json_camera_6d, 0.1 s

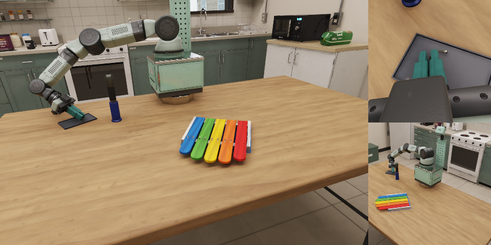R -485 -30 1054, 81 58 6, -24 43 -87, 6. Camera 431, -4 -90 -43
{"arm": {"position": [-0.485, -0.030, 1.054], "rotation": [0.530, -0.695, -0.486, -0.236, 0.429, -0.872], "gripper": 0.006}}

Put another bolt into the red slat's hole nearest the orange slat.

{"arm": {"position": [-0.485, -0.031, 1.054], "rotation": [0.530, -0.695, -0.486, -0.237, 0.429, -0.872], "gripper": 0.000}}
